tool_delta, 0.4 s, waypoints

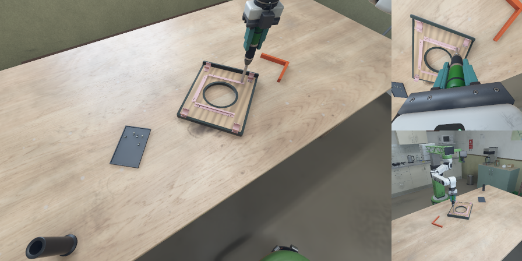R 190 352 544, 0 100 2, 99 -1 15, 31. Base. Head -31 59. Camera 544, 0 86 51, 100 0 0

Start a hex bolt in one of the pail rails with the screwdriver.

R499501504500499500470 B500500500 E499500
